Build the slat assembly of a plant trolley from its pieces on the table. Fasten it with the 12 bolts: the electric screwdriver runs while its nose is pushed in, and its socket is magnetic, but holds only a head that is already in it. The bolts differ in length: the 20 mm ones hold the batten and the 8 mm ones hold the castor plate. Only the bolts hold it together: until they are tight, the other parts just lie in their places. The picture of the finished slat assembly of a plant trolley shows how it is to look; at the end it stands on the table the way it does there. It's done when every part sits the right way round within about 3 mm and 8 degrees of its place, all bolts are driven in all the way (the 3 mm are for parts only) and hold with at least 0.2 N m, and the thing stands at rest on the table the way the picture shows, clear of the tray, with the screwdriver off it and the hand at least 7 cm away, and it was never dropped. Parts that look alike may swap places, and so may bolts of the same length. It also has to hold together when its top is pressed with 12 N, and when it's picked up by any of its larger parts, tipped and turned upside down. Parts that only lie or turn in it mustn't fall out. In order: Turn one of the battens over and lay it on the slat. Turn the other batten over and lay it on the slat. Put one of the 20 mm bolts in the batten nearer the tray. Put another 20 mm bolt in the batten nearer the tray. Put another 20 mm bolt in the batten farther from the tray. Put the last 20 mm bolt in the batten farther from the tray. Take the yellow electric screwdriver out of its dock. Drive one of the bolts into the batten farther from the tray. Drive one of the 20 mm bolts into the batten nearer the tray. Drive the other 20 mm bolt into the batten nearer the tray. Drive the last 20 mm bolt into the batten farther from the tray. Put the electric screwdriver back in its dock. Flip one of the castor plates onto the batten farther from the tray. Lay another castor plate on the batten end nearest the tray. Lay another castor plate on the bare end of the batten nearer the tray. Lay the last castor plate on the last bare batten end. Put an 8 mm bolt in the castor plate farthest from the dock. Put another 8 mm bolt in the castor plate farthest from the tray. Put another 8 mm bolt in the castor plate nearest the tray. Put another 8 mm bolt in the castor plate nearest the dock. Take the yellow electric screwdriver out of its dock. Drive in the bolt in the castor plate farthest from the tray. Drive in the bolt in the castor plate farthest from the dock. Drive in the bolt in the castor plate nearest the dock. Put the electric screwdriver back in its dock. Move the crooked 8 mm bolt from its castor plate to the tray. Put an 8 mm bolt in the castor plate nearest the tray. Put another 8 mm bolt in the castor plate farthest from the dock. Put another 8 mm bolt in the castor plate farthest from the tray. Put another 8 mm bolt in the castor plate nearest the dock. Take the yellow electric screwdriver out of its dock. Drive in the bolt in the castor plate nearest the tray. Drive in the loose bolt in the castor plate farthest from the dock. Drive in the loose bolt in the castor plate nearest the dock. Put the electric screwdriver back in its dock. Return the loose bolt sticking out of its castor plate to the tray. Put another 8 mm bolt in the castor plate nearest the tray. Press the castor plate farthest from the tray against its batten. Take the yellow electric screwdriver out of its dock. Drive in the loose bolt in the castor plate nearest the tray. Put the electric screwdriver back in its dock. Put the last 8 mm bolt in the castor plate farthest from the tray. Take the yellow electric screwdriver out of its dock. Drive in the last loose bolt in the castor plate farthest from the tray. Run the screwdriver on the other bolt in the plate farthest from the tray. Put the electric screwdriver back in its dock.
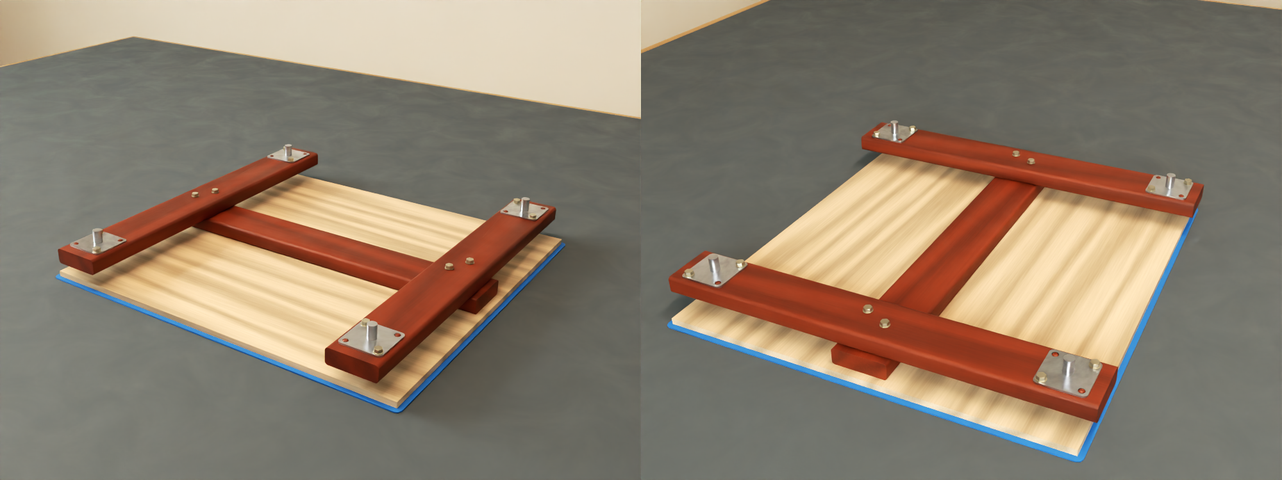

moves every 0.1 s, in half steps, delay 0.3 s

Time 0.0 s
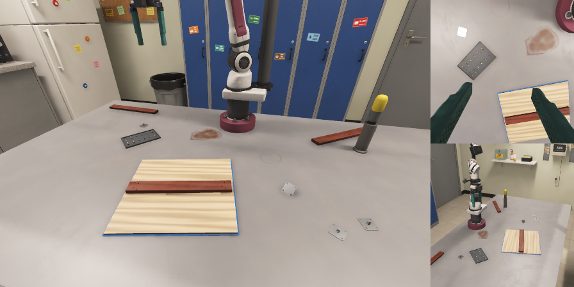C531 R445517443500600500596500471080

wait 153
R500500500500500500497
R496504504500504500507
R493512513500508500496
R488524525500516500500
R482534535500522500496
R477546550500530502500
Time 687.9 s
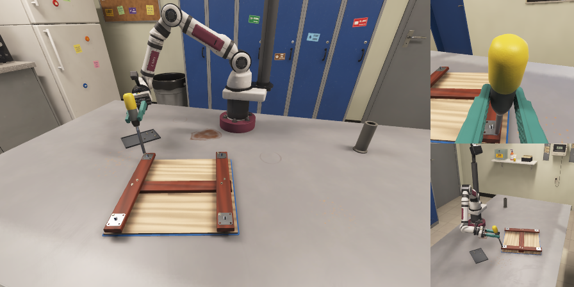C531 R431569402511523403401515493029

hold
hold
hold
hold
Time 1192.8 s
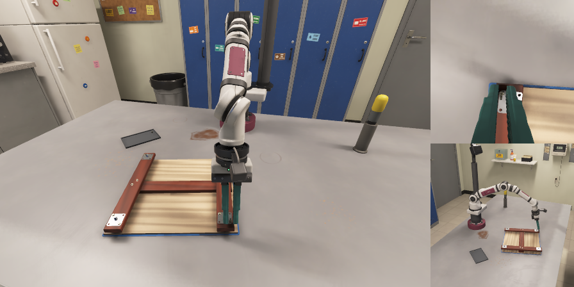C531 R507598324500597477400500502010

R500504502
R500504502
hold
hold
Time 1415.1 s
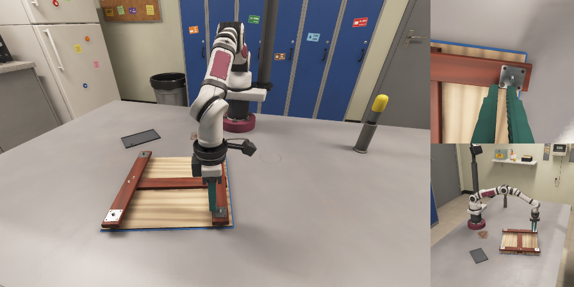C531 R496597336499600500505500400011

R502494500
hold
hold
hold
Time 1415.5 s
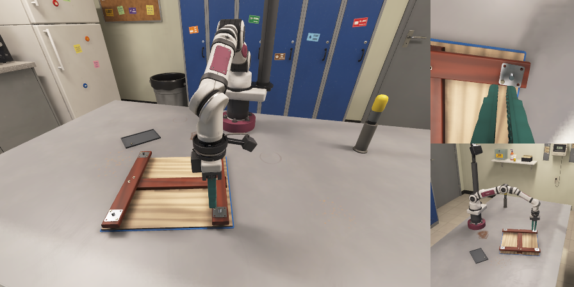C531 R496595336499600500505500400011

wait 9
R502500500500498500510
R502498500500490502500
R502498498500480502520
R502500494500468502500
R503502492500456504510
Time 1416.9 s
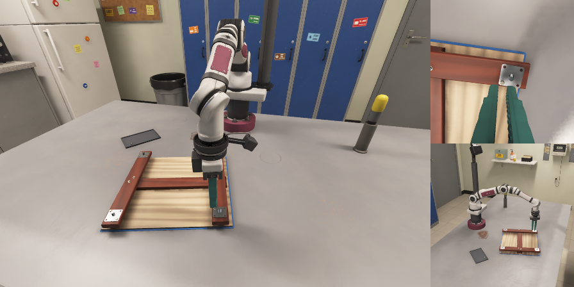C531 R497594336499600500508500400016

R505500490500442506500
R505498490498434506510
R505500490498428506500
R505500490501426508500
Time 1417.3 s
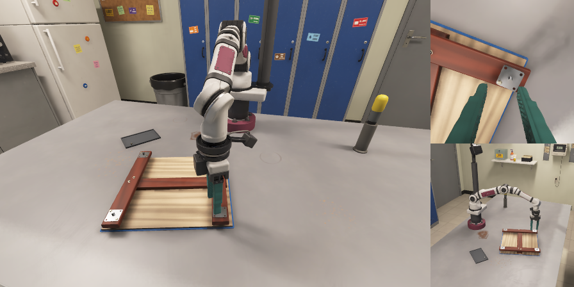C531 R498594334496600500539501408040

R507500489501426508500
R507500489501426508500
R507500487499428508500
R507500487498434506505
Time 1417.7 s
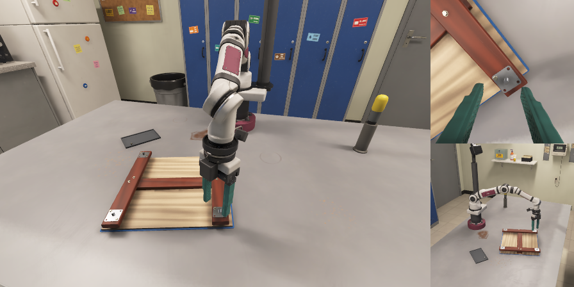C531 R499594332492600497577504436050

R507500489500444506500
R506500494500456504500
R504502496500472502497
R502502498500484502500
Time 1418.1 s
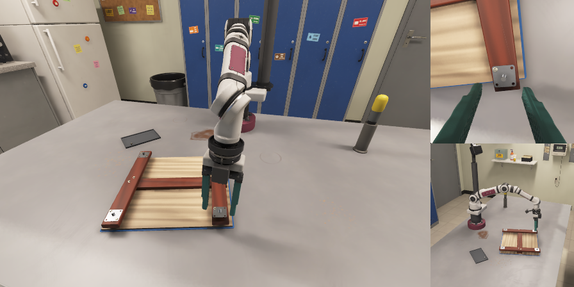C531 R500594330490599492599509486055

R502502500500492502500
hold
hold
R500500500500500500500
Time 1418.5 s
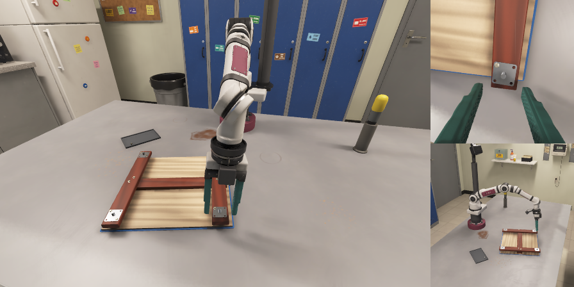C531 R501595329490599490599510501052

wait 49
R500502500500500500496
R500506500
R502512498
R502518498500500500507
R502520500
R500516500
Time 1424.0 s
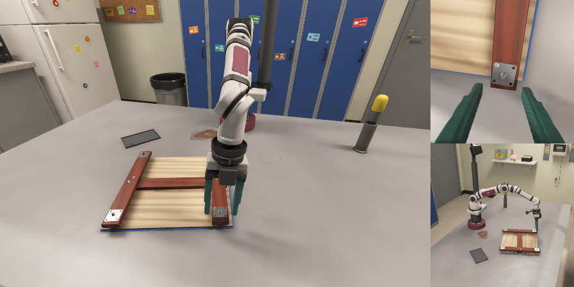C531 R501596329490599490599511502048

R498512500
R498508500
hold
R498502500
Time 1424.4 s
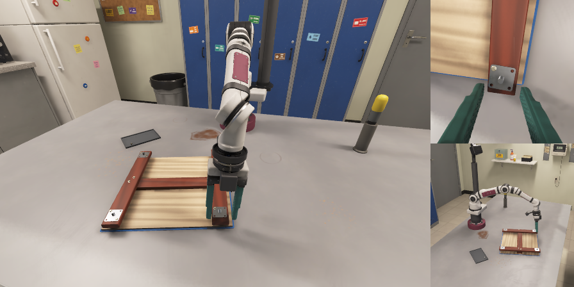C531 R502600329490599490599511502048

R498502500
hold
hold
hold
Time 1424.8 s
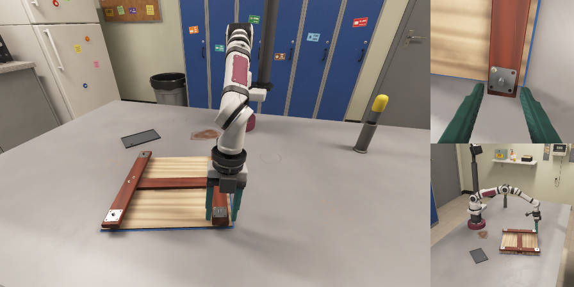C531 R501600329490599490599511502048

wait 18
R500498500
hold
R500498500
R500498500
R500498500500500500460
R500500500500500500460
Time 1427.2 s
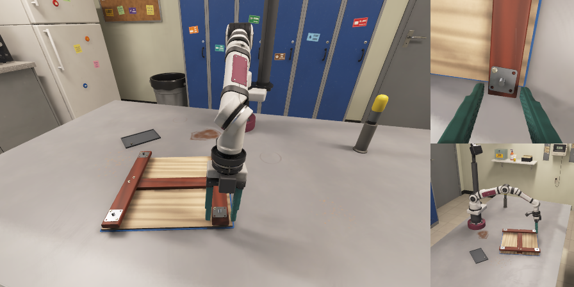C531 R501600329490599490599511502048

R500500500500500500460
hold
R498500500500500500462
hold
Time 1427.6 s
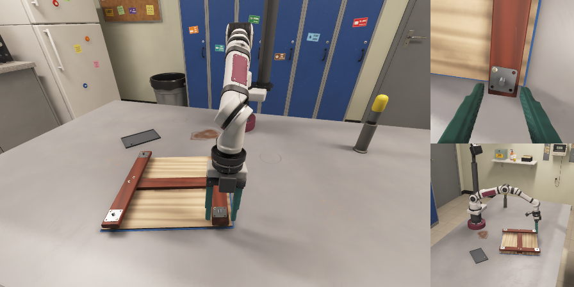C531 R501600329490599490599510502042

hold
hold
hold
hold
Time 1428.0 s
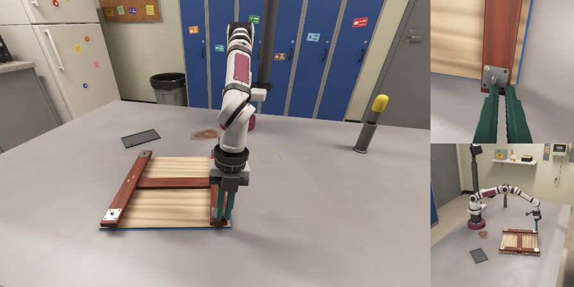C531 R502599328491599490600509502000

hold
hold
hold
hold
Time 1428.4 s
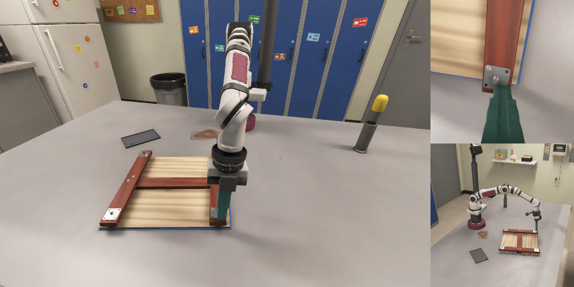C531 R502599329491599490600509502000

hold
hold
hold
hold
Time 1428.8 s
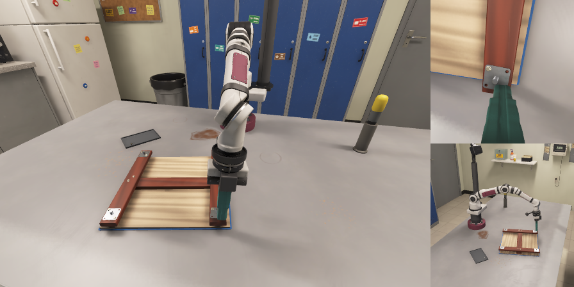C531 R502599329491599490600509502000

hold
hold
hold
hold
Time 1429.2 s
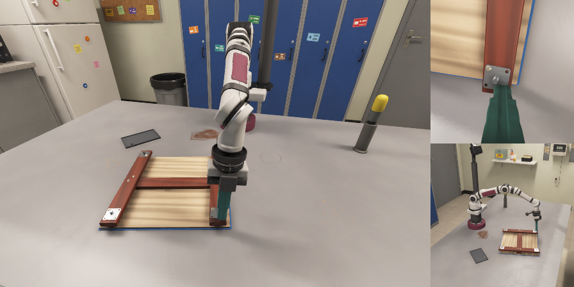C531 R502599329491599490600509502000

hold
hold
hold
hold
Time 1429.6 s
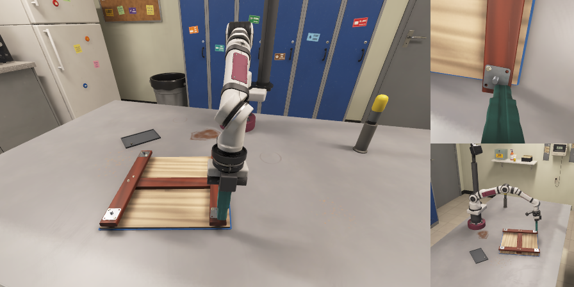C531 R502599329491599490600509502000

hold
hold
hold
hold
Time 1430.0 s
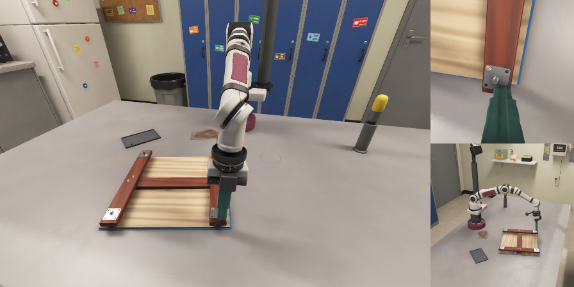C531 R502599329491599490600509502000

hold
hold
hold
hold
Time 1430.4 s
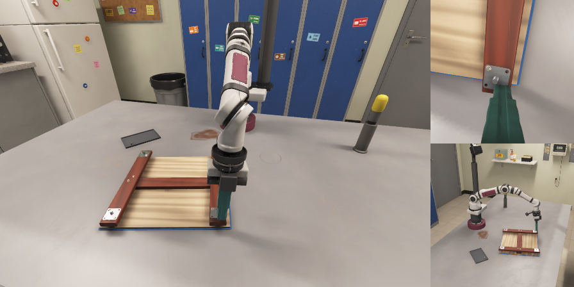C531 R502599329491599490600509502000

hold
hold
hold
hold
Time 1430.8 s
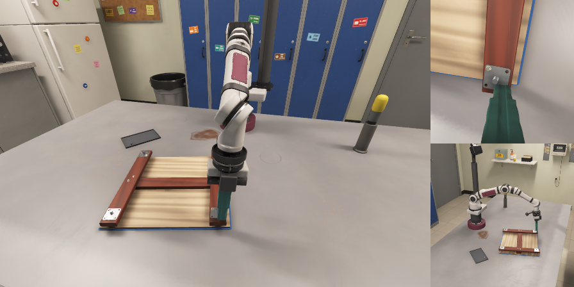C531 R502599329491599490600509502000

hold
hold
hold
hold
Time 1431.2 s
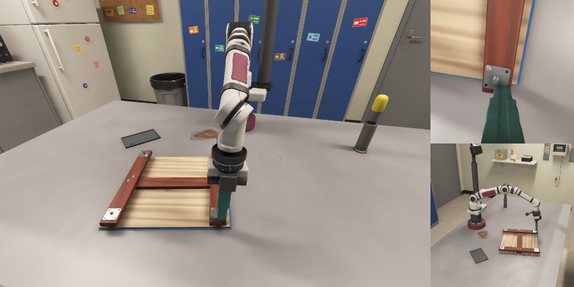C531 R502599329491599490600509502000

hold
hold
hold
hold
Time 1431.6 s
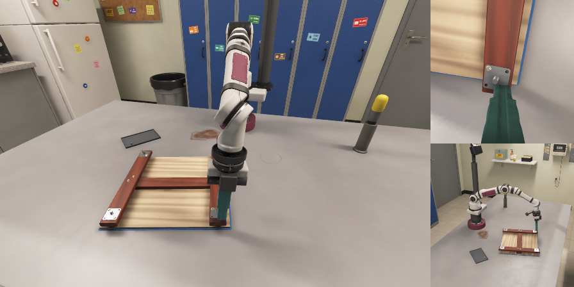C531 R502599329491599490600510502000

hold
hold
hold
hold
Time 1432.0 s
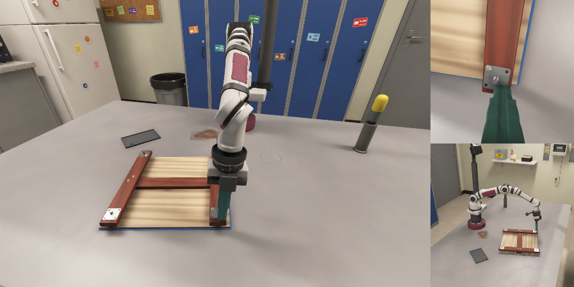C531 R502599329491599490600510502000

hold
hold
hold
hold
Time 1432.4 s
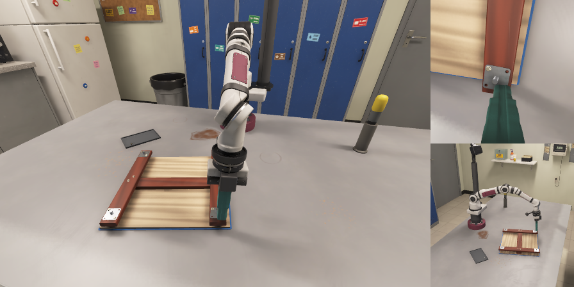C531 R502599329491599490600510502000

hold
hold
hold
hold
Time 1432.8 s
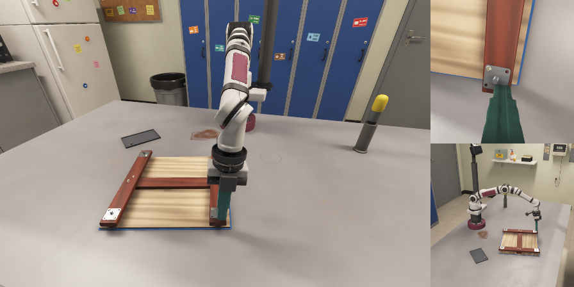C531 R502599329491599490600510502000

R494506502
R494502502502500502521
R494500500
R494494500502502502540
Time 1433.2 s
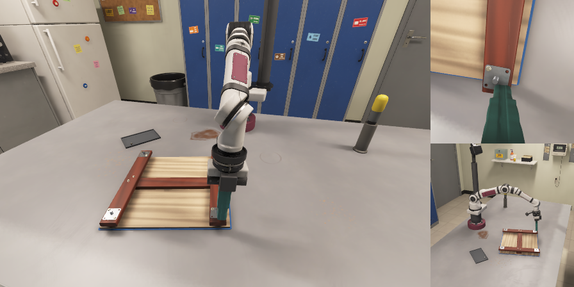C531 R502599329491599490600510502000

R496488498502502502540
R494484498502500502537
R494486498502502500500
R496488498504502500500
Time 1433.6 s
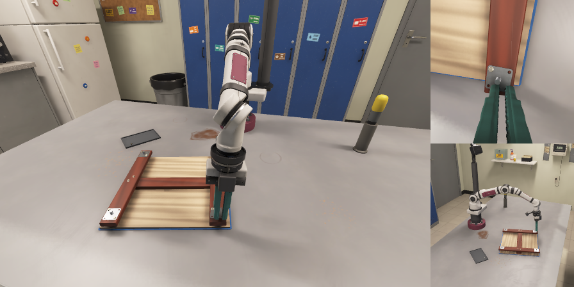C531 R501598329490599491599510501022

R498494498
R498496500
hold
hold
